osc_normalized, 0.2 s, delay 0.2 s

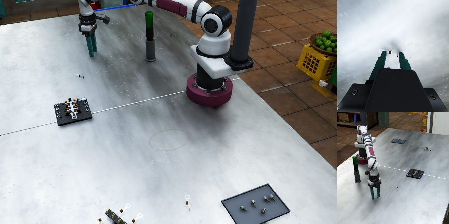R 346 -453 17, 0 0 -100, -53 -85 0, 33. Camera 518 875 728, -29 -72 -63, -93 37 0

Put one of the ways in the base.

[-0.001, 0.001, -0.002, 0.000, 0.000, 0.000, 0.33]
